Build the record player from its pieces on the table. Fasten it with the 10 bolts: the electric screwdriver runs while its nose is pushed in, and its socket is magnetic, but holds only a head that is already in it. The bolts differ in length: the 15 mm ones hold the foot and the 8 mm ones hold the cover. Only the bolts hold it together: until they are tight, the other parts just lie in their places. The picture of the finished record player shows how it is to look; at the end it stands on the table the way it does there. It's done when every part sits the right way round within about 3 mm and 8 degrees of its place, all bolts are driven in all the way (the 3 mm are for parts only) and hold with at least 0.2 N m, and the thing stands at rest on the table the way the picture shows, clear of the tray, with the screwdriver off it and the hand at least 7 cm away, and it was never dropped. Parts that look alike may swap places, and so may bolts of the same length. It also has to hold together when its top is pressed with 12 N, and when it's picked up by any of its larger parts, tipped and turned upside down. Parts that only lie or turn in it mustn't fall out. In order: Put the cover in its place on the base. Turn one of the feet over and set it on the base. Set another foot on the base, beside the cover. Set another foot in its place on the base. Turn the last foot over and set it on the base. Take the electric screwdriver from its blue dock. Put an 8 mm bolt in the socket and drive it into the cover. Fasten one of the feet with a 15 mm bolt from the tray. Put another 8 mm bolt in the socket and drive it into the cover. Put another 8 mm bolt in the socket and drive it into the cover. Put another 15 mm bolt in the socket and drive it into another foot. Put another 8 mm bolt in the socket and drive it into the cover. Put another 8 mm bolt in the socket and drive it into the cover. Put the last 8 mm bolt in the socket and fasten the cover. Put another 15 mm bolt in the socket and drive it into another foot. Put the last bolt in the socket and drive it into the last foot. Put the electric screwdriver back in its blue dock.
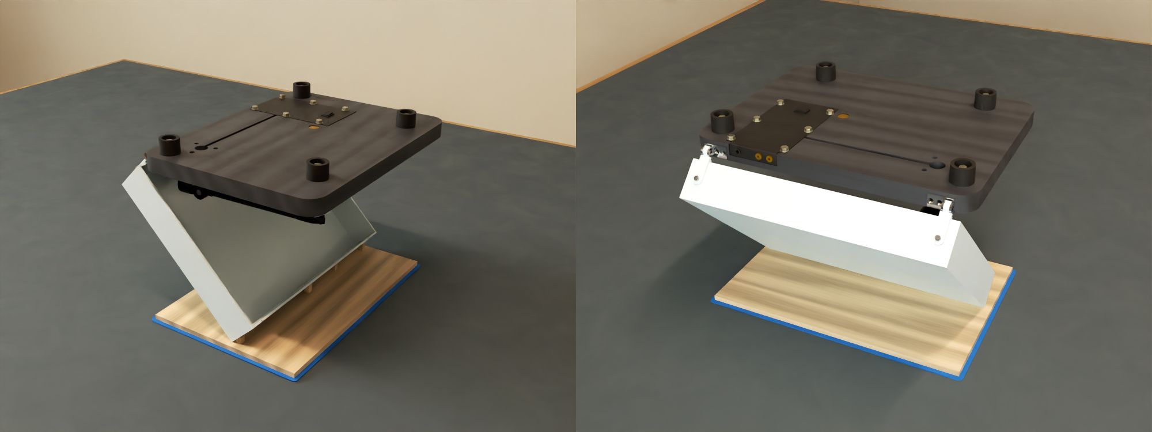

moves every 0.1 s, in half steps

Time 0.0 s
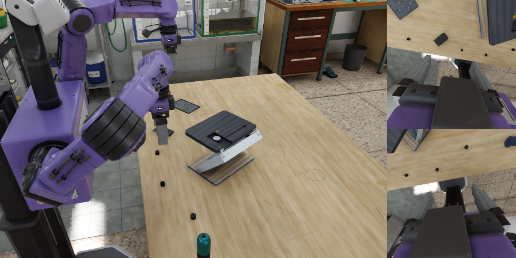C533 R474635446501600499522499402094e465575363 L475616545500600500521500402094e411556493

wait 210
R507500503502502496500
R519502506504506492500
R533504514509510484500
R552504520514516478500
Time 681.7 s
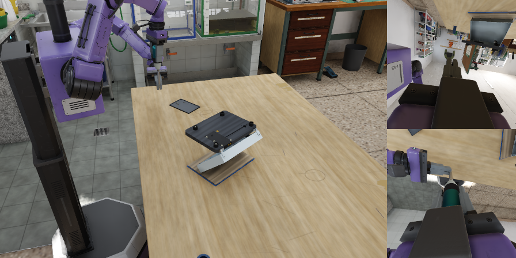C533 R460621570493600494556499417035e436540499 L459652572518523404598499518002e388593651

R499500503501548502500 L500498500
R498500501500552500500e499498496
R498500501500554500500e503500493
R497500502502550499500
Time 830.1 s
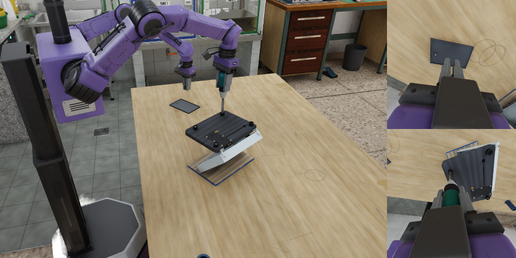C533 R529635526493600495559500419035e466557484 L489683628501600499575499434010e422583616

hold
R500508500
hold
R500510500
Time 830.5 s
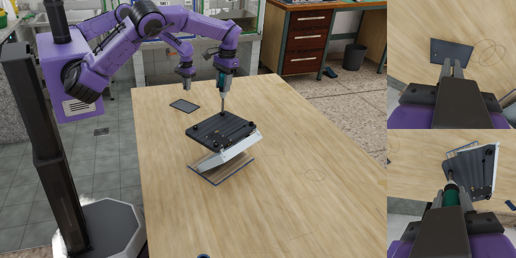C533 R529636526493600495559499419035e466557484 L489683628501600499575499434010e422583616

hold
hold
hold
R502508499
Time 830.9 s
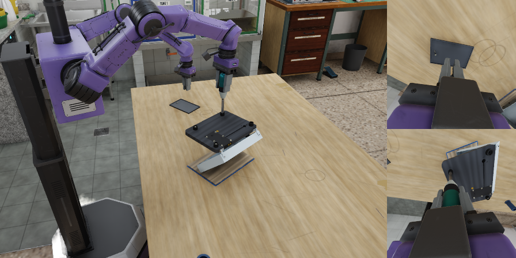C533 R529636526494600494559499419035e466557484 L489683628501600499575499434010e422583616

hold
R502508499
hold
R502510499
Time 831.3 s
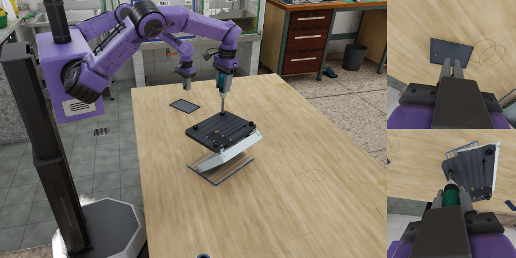C533 R529636526493600495559500419035e467558484 L489683628501600499575499434010e422583616

hold
hold
hold
hold
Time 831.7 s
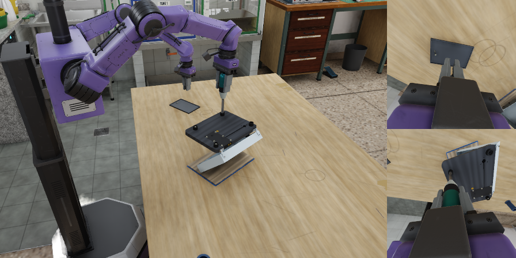C533 R529636526493600495559500419035e467558484 L489683628501600499575499434010e422583616

hold
hold
R500510500
hold
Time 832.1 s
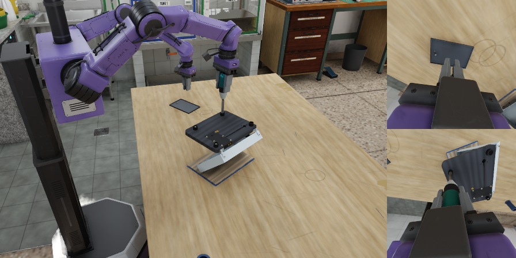C533 R529636526493600495559500419035e467558484 L489683628501600499575499434010e422583616

hold
hold
hold
R502510499
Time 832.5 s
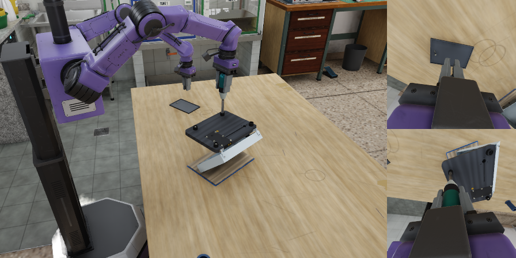C533 R529637526494600494559499419035e467558484 L489683628501600499575499434010e422583616

hold
hold
hold
hold
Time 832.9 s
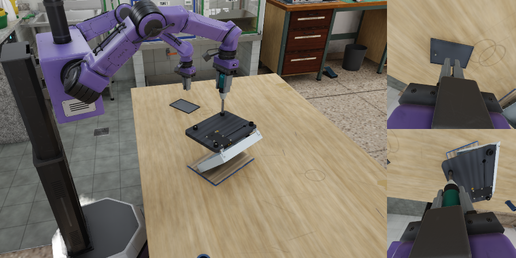C533 R529637526493600495559499419035e467558484 L489683628501600499575499434010e422583616

hold
R502510499
hold
hold
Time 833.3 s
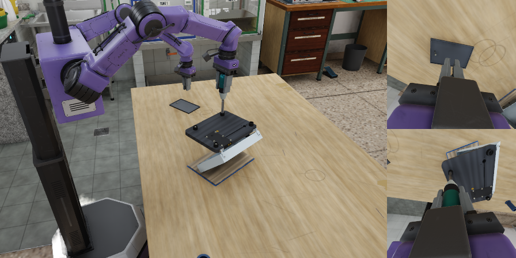C533 R529637526493600495559499419035e467558484 L489683628501600499575499434010e422583616

hold
hold
R500510500
hold
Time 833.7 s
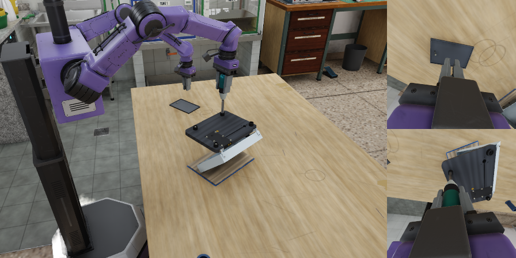C533 R529637526493600495559500419035e467558484 L489683628501600499575499434010e422583616

hold
R502510499
hold
hold
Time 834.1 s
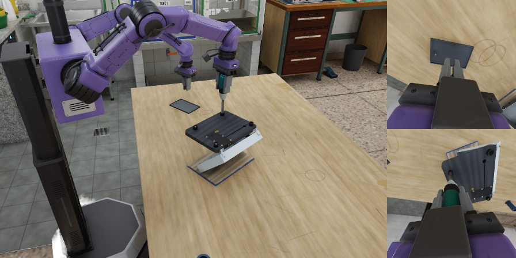C533 R529637526493600494559499419035e467558484 L489683628501600499575499434010e422583616

hold
hold
R502510499
hold
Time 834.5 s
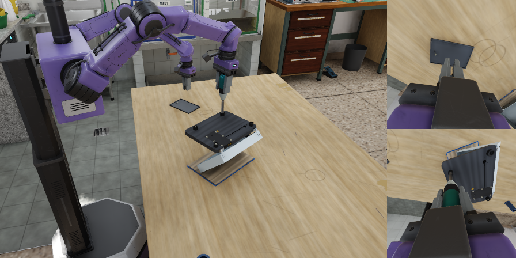C533 R529637526493600494560499420035e467558484 L489683628501600499575499434010e422583616

hold
hold
hold
hold
hold
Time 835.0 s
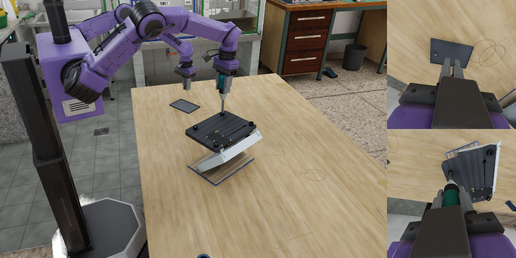C533 R529637526493600495559499419035e467558484 L489683628501600499575499434010e422583616

Re472486558
hold
hold
hold
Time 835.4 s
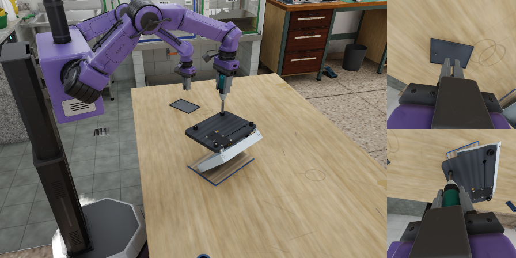C533 R529637526493600495559500419035e464556490 L489683628501600499575499434010e422583616

hold
hold
R501510497
hold
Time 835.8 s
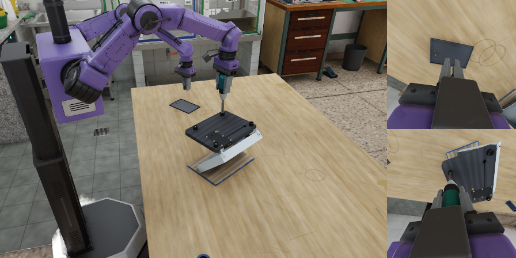C533 R529638526493600495559500419035e463556491 L489683628501600499575499434010e422583616

hold
hold
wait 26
R502508499
R502504499
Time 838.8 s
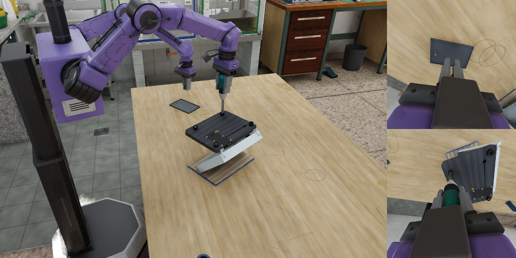C533 R529637526494600495559499419035e463556491 L489683628501600499575499434010e422583616

R502496499
R502482499
R500468500
R502456499
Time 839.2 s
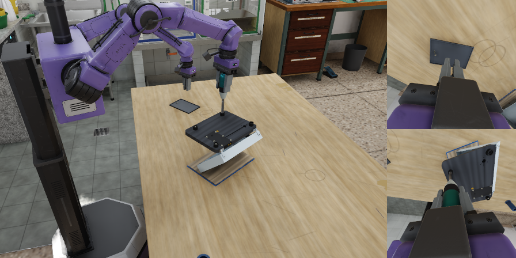C533 R529635526493600495559500419035e463556491 L490683628500600499575499434010e422583616

R501444497
R499450498
R497462499
R500478500
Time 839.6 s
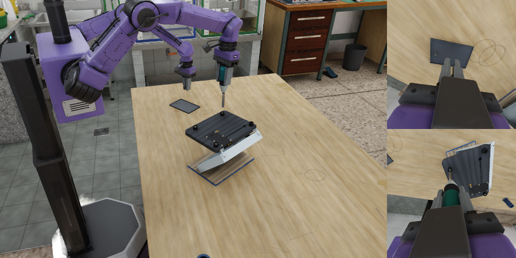C533 R529628526493600494559499419035e461554490 L489683628501600499575499434010e422583616

hold
hold
hold
hold
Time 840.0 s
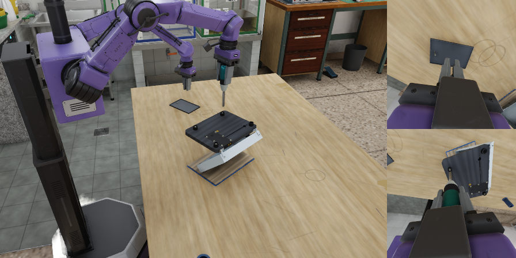C533 R530628526493600494559499419035e461554490 L489683628500600499575499434010e422583616

hold
hold
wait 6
L497502499
L491506501500496500500
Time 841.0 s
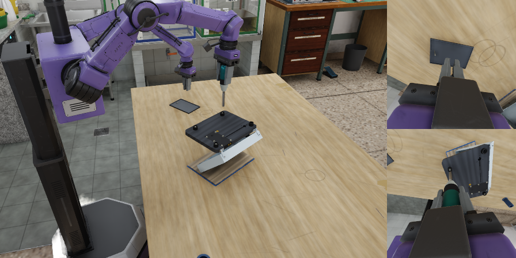C533 R530628526493600494559499419035e461554490 L489683628500600499575499434010e422583616

L482514502500490500500
L466530504500482500500
L449546503500474500500
L433560505500466500500
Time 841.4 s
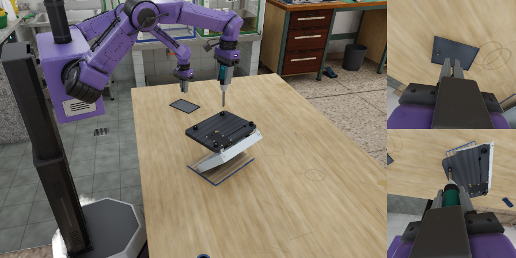C533 R530628526493600494559499419035e461554490 L484688628500600499581499441010e421582616

L426568505500462500500
L433568505500466500500
L445562504500472500500
L464550500500482500500
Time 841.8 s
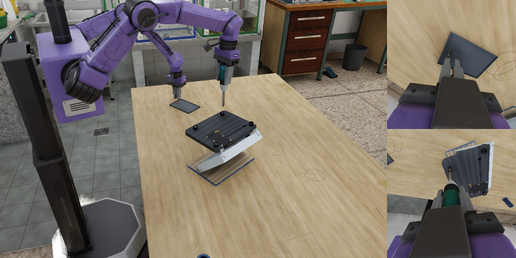C533 R529628526493600494559499419035e461554490 L475698629501600499590499456010e421582617

L478538500
L492526498
L496516498
L499508498
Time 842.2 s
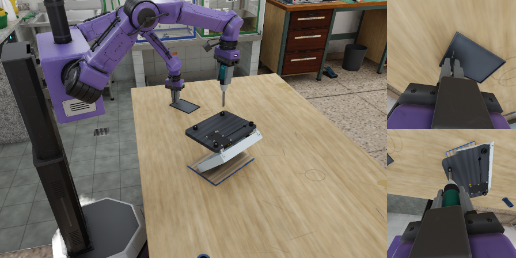C533 R530628526493600494559499419035e461554490 L473702628501600499591499459010e422584617

hold
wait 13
L500502500
L500506500
L500508500
